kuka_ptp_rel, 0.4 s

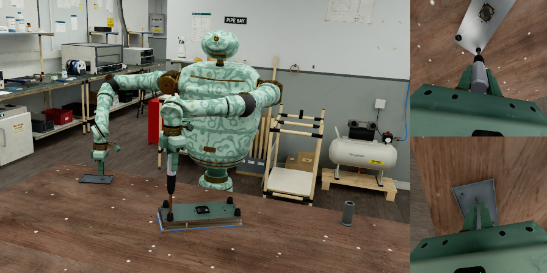R joints -1 88 -35 107 88 -58 110, 290 -494 801, 0 0 -100, 95 33 0, 10. L joints 96 -5 -90 45 124 -109 47, 574 -20 1015, 0 0 -100, 63 78 0, 29. Torso joints 351. Base. Camera 1757 454 1515, -92 -27 -29, -30 95 5

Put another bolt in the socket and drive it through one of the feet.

L: PTP_REL {A1 -0.76, A2 -0.15, A3 -0.10, A4 -0.42, A5 -0.90, A6 0.78, A7 -0.64}
L: GRIP(19.2)
